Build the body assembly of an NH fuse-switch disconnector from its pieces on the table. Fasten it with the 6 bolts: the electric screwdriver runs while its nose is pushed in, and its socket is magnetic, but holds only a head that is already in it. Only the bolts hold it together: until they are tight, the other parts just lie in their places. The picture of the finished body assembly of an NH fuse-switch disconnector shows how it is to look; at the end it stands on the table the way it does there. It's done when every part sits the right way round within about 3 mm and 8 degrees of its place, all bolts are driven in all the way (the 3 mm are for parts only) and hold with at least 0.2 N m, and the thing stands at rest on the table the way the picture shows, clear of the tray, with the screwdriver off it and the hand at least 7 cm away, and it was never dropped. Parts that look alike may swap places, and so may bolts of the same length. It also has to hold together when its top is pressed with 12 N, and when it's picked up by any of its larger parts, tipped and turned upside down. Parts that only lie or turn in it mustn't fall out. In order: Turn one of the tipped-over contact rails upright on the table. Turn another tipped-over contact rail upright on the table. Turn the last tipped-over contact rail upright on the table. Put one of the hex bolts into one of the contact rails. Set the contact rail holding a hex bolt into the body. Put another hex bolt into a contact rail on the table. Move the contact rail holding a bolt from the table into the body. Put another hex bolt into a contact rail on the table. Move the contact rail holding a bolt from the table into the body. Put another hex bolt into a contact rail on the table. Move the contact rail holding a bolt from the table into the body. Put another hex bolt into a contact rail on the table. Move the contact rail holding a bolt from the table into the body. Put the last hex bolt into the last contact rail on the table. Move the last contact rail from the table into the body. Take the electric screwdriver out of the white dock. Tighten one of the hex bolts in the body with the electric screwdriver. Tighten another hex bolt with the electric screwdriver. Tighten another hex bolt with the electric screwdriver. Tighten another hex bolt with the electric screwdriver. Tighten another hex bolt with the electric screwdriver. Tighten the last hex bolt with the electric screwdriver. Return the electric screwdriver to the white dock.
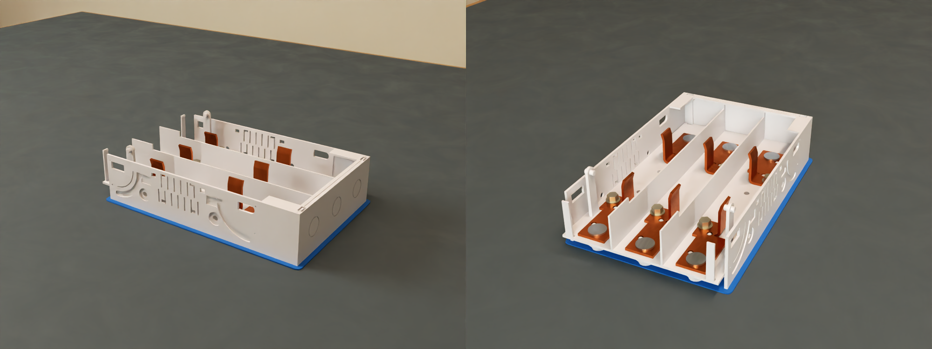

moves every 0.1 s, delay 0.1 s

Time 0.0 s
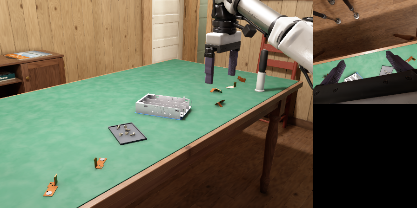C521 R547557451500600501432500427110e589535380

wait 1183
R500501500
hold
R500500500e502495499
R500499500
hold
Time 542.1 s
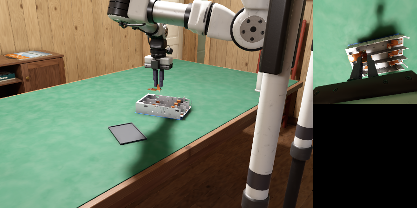C521 R503594552500600500593500463013e478508469

R505513497
R507520495
R507523494
R505520496
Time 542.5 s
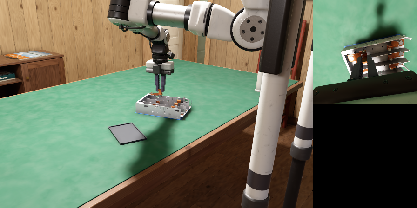C521 R505600550500600500593500463013e478510469

R503514500
R501510501
R501507500
R500503500
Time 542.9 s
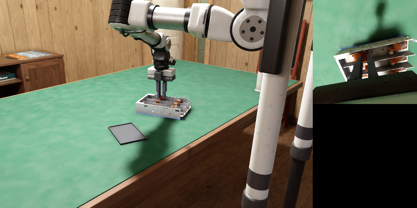C521 R506606550500600500593500463013e478514470

hold
hold
hold
hold
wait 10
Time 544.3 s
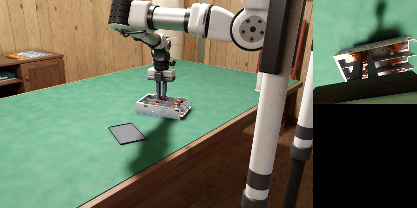C521 R506606550500600500593500463013e478514470

hold
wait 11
R499501501
R499503501
R500506500
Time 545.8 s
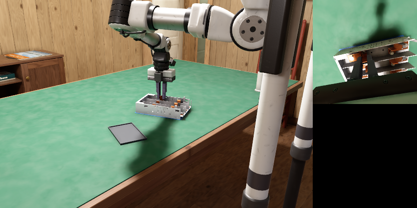C521 R506607550500600500593500463013e478515471

R500506500
R499504500
R499502500
hold
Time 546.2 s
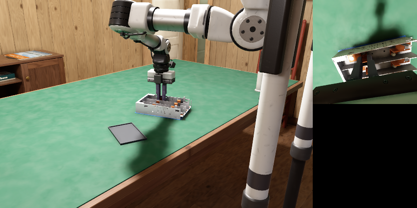C521 R506609550500600500593500462013e478516471

hold
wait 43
R499501500500500501514
R499501500500500501506
R499501500500500500500
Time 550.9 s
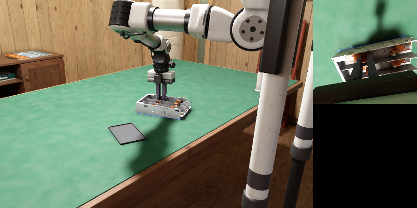C521 R506609550500600500593500462013e478516471

hold
hold
R501500500
hold
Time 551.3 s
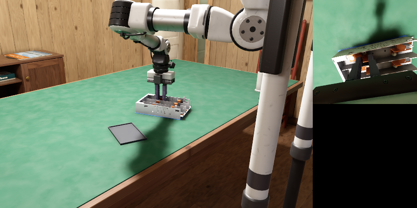C521 R505609550500600500593500462019e478516471

R500497500
R500493500
R502485500
R504477500500502500503
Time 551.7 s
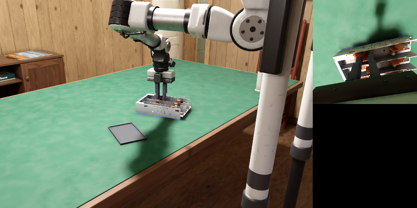C521 R506607550500600500593500462019e478515470

R511472502500506500500
R521472504500511500509
R533473507500516500500
R541475509499521500505
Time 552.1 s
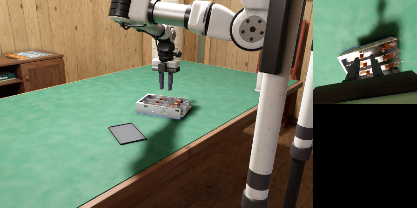C521 R512595551500600501588501452028e479509471

R546475510499523500500
R548475510500524500505
R547475510500524500500
R546476511500524500505
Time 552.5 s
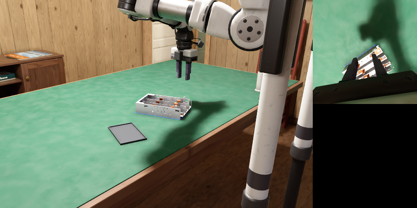C521 R532584555500600501566501425038e484504480

R546477511500524500500
R546476512500524500506
R547475511500523500500
R548476509500523500505
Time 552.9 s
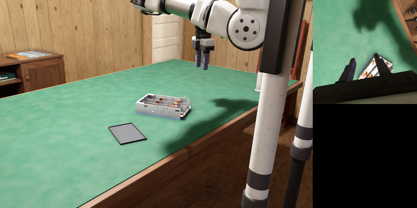C521 R552574560500600501535501406049e493500491

R548477509500524500500
R548477510500524500504
R545478510500523500500
R542480509500521500500
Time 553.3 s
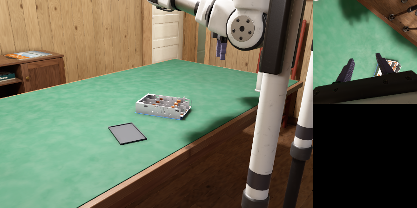C521 R573563564499600501500501400058e505497502

R533484507500516500500
R522489504500511499500
R511495501
R504499500500502500505
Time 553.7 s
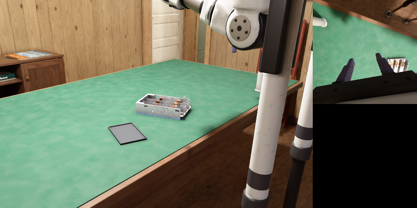C521 R585557567500600500478501402058e516496509

hold
hold
hold
hold
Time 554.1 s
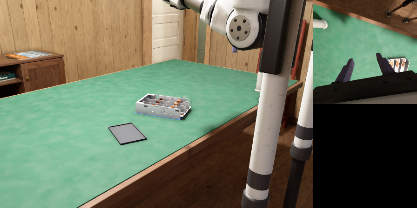C521 R586557567500600500477500403063e516496509

R500500500500500500497
hold
hold
hold
hold
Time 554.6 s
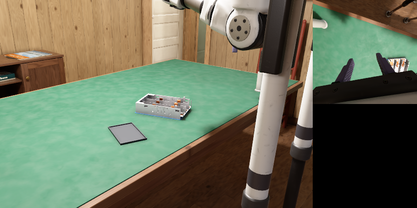C521 R586557567500600500477500403060e516496509

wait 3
B500499500
B500495500
B500489500
B500483500
B500477500
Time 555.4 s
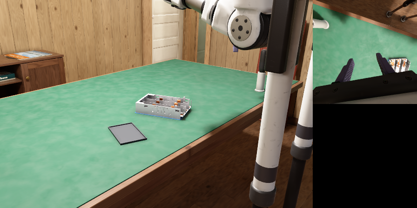C521 R588557569500600501477501403060e518496511

B501472500
B501467499
B500463499
R500500501 B500461500
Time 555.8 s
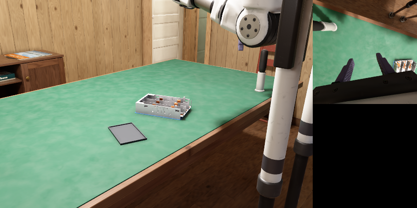C521 R596557579500600501477501403060e526496520

B501460500
B501459500
B501459499
B500460499
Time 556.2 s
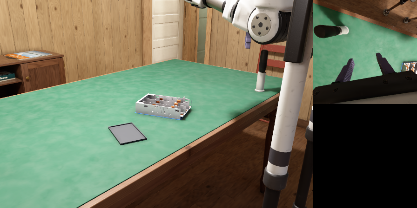C521 R608557592500600500477500403060e537496533

B500463500
B500467500
B501471500
B501476500
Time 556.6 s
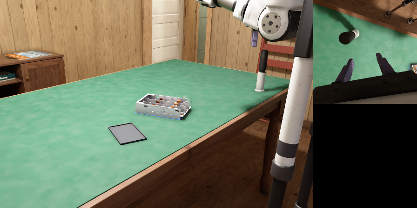C521 R619557604500600500477500403060e548496545

B500481500
B500487499
B500493500
hold
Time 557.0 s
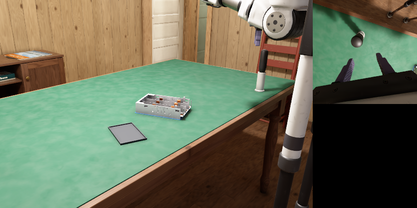C521 R624557609500600500477500403060e554496552

hold
hold
hold
hold
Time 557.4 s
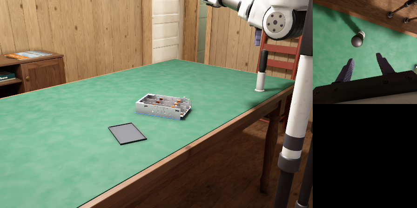C521 R624557609500600501477500403060e554496552

hold
hold
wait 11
R504501500500501500500
R509501500500503500500
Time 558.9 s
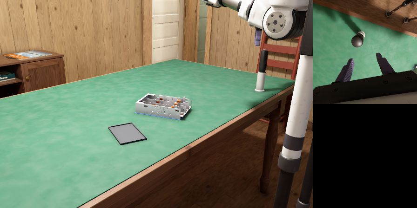C521 R624557609500600501477500403060e554496552

R516502501500506500500
R521503502500508500500
R521504502500508500500
R517503502500507500500
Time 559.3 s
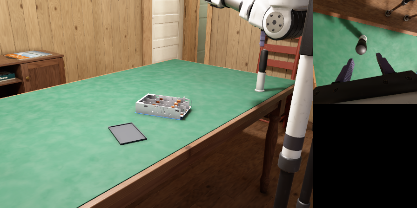C521 R631558610500600500468500405060e559497555

R510501501500504500500
R504500500
hold
hold
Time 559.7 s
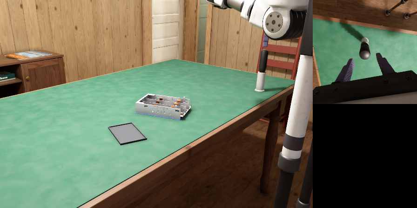C521 R635559610500600500463500407060e563498557

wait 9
R500501500500501500503
R500505500
R500510500500500500496
R500517500
R500524500500500500493
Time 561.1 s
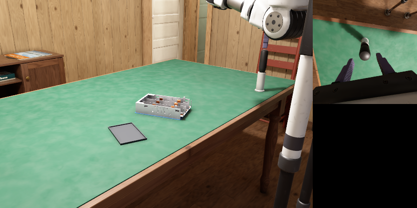C521 R635561610500600500463500407060e562499557

R500529500500500500493
R500530500500500500496
R499528500
R499524499500500500494
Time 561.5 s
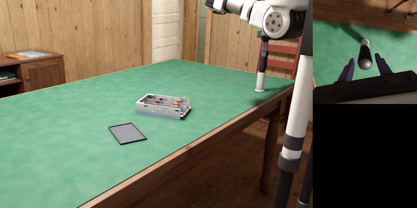C521 R635573610500600500463500407053e562504558

R499518499
R499513500500500499493
R500508501
R500506501
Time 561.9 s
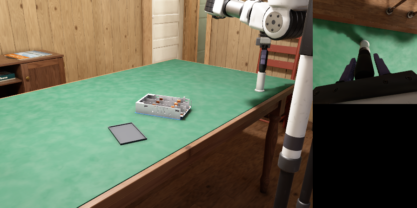C521 R635581610500600500463500407047e562509558

hold
R500501500500500500497
hold
hold
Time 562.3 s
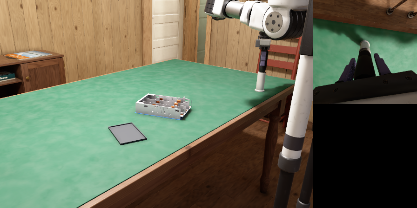C521 R635582610501600500463500407049e562510559

R500500500500500500507
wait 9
R500500500500500500460
R500500500500500500460
R500500500500500500460
hold
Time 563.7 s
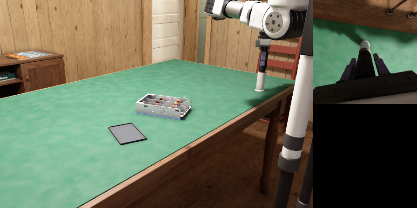C521 R635582610501600500463500407046e562510559

R500500500500500500461
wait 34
R500497500
R500493500
R500485500
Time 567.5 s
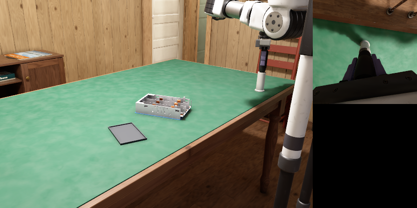C521 R635582610501600500463500407036e562509558

R500477499
R500469499
R500463500
R500459500
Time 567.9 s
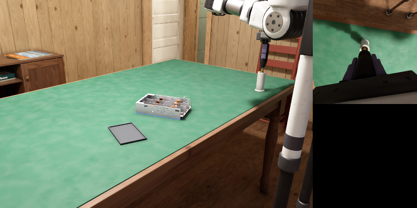C521 R635572610500600500463500407036e562505558

R499457500
R492463497
R483473493
R470485487
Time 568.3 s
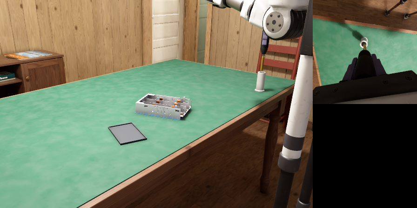C521 R632555609501600500463500407036e561497556

R461494482
R456501479
R456503478
R455504478500500501500
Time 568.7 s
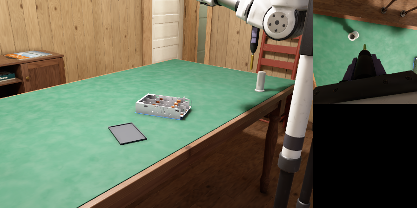C521 R616554601501600500463501407036e547494546

R453504478
R453505478
R453506478
R454505478
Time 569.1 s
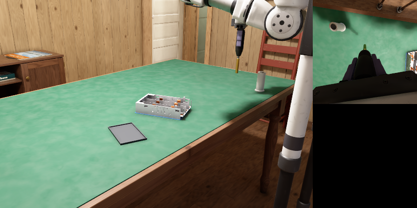C521 R593557591500600501463501407036e528495528

R455505479
R456505479
R456505479
R456504479
